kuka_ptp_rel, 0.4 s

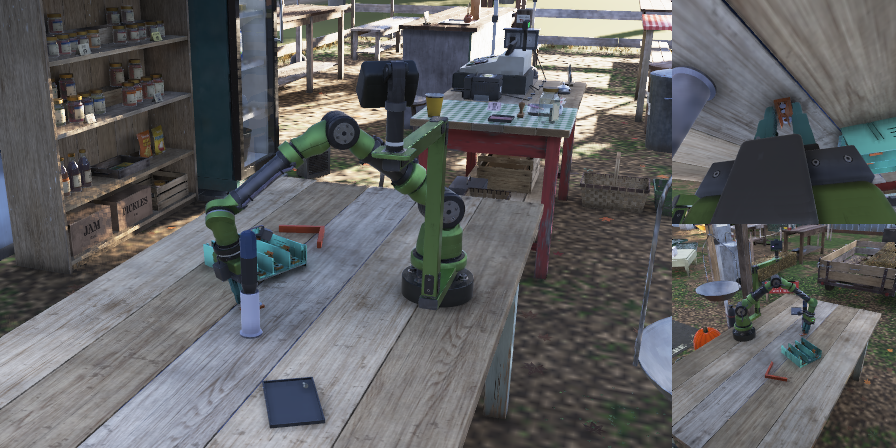R joints -36 47 0 81 -29 78 -42, 383 249 29, -13 -23 -97, 86 -50 0, 24. Camera -346 1702 771, 32 -89 -33, -94 -34 1

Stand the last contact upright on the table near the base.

PTP_REL {A1 -0.01, A2 0.07, A3 -0.02, A4 -0.03, A5 -0.04, A6 0.03, A7 -0.01}
GRIP(3.2)
